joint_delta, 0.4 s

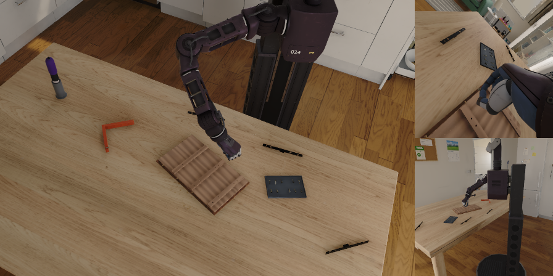R joints 74 69 -105 93 -60 36 115, 442 -268 72, 0 0 -100, 41 91 0, 0, tips 15 34 90, 16 44 91, 6 37 53, -8 36 47, -18 35 43. Torso joints 678. Base. Camera 1249 -420 1208, -62 4 -79, 0 100 6

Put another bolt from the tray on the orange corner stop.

R501500499501498499502500t501505498i501495497m500500500r500500500l500500500 B466392500
